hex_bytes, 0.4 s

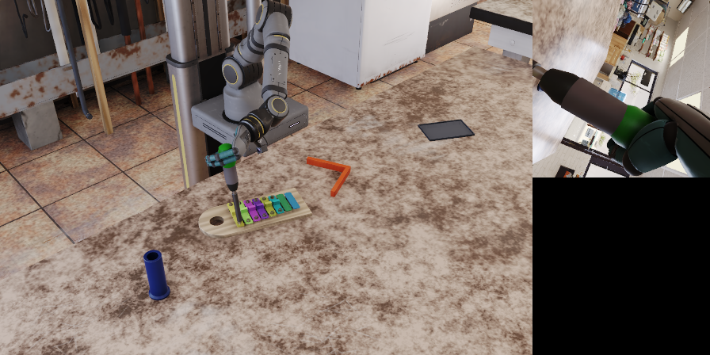R -155 757 1139, -92 32 -23, 17 -22 -96, 0, tips 12 36 101, 17 40 103, 4 36 101. Base. Camera 967, -2 58 82, 100 3 0

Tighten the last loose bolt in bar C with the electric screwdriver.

81E7F780D800800800FFF800800800800800800800800800800800800
